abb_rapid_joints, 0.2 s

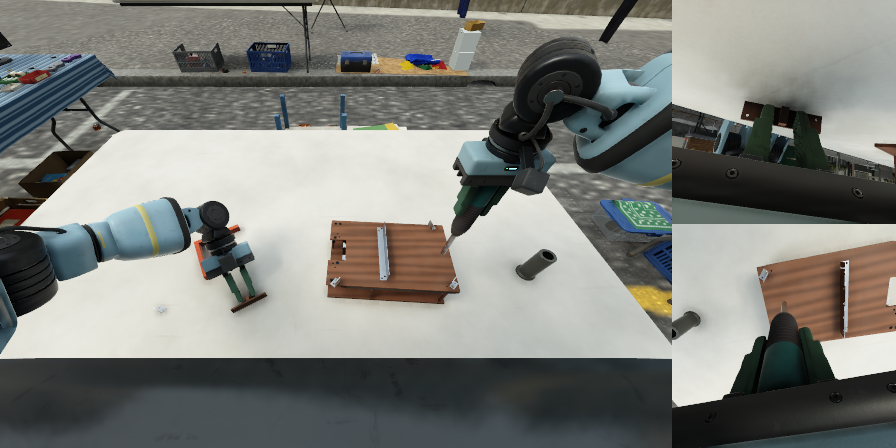R joints 109 51 -78 112 -86 101 62, 446 -243 289, -1 -1 -100, 0 100 -1, 32. L joints 87 40 -101 72 121 -83 -126, 397 230 21, -62 -35 -70, 50 -87 0, 22. Torso joints 459. Base. Camera 156 0 609, 62 0 -78, 0 -100 0
T_ROB_R: MoveAbsJ [108.8,51.0,-77.7,112.2,-86.0,101.2,61.7], vmax, fine, tool0;
T_ROB_R: g_MoveTo 32.4;
T_ROB_L: MoveAbsJ [87.0,39.6,-101.4,72.5,120.7,-83.4,-126.3], vmax, fine, tool0;
T_ROB_L: g_MoveTo 21.6;
Set_torso [459.0];
Set_base [0.0,0.0,0.0];

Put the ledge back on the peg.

T_ROB_R: MoveAbsJ [108.8,51.1,-77.6,112.3,-85.9,101.2,61.6], vmax, fine, tool0;
T_ROB_R: g_MoveTo 0.0;
T_ROB_L: MoveAbsJ [86.6,39.5,-101.4,72.9,120.4,-82.9,-126.1], vmax, fine, tool0;
